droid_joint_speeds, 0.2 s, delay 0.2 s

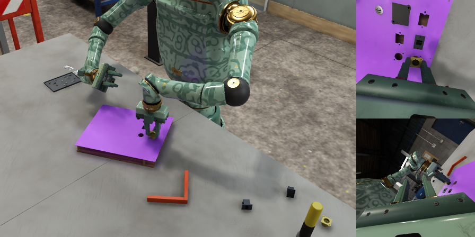R joints 39 42 -64 89 -23 69 -101, 421 -66 177, 0 94 34, 71 24 -66, 34. L joints 75 39 -90 107 99 -99 -52, 435 160 59, -1 1 -100, -47 88 1, 28. Torso joints 303. Base. Camera 1137 946 972, -57 -53 -63, -71 71 4

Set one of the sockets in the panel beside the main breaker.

[0.00, -0.01, 0.00, -0.01, 0.00, 0.00, 0.00, 0.69, -0.02, 0.01, 0.00, -0.01, -0.03, 0.02, -0.03, 0.99, 0.000, 0.000, 0.000, 0.00]
